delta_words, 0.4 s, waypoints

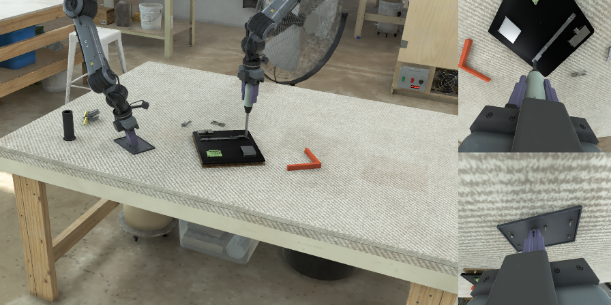R -316 884 1799, 23 96 17, -60 0 80, 2. L 117 708 1873, 0 100 0, -66 0 75, 35. Base. Camera 1663, 3 45 89, 100 -6 0

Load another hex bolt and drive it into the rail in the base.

R down 2 away 1 tipaway 0 close 1 L down 1 away 1 close 34 B500500500
